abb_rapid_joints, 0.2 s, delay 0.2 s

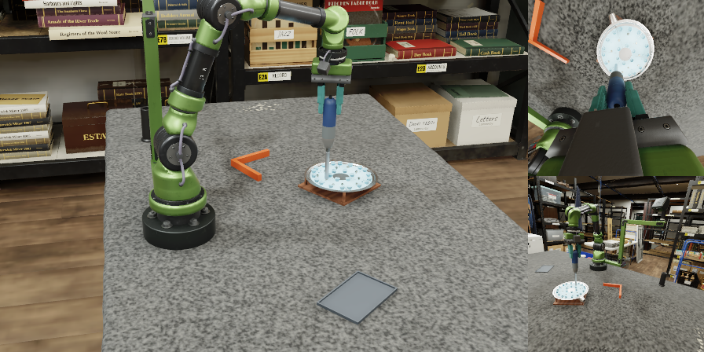R joints -6 15 15 90 -27 86 -75, 398 133 995, 2 4 -100, 94 -34 1, 34. Camera -90 -1337 1534, 19 88 -43, 98 -21 1
MoveAbsJ [-5.5,15.3,14.7,90.5,-27.5,86.4,-74.8], vmax, fine, tool0;
g_MoveTo 33.6;

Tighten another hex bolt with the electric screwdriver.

MoveAbsJ [-5.2,15.6,14.7,89.6,-27.6,87.7,-75.8], vmax, fine, tool0;
g_MoveTo 0.0;
